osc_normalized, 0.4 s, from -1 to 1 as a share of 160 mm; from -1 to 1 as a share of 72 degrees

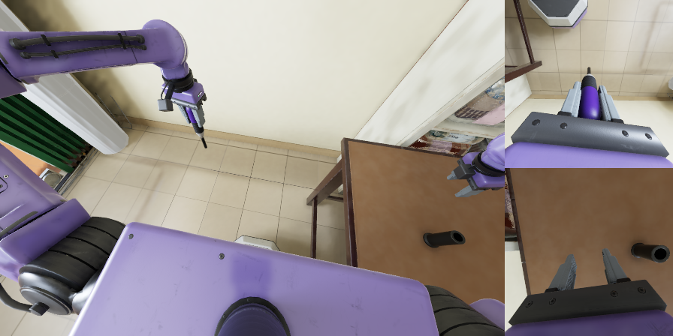R 443 -590 139, 2 -34 -94, -100 -7 0, 50. L 463 261 240, 0 0 -100, 18 98 0, 31. Base. Camera 114 13 639, 47 9 -88, 19 -98 0

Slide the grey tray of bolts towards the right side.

[-0.173, -0.120, -0.002, 0.000, -0.002, -0.037, -0.06, 0.067, -0.133, -0.003, 0.002, -0.001, -0.034, 0.55, 0.000, 0.000, 0.008]
